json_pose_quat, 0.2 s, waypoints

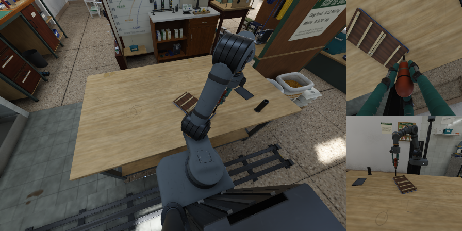R 406 -291 189, 0 0 -100, 32 -95 0, 33. Base. Camera 8 148 751, 54 -16 -83, -29 -96 0
{"arm": {"position": [0.406, -0.291, 0.189], "rotation": [0.001, -0.987, -0.164, 0.001], "gripper": 0.033}, "base": [0.000, 0.000, 0.000]}

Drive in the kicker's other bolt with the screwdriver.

{"arm": {"position": [0.406, -0.291, 0.185], "rotation": [0.000, -0.987, -0.164, 0.000], "gripper": 0.000}}
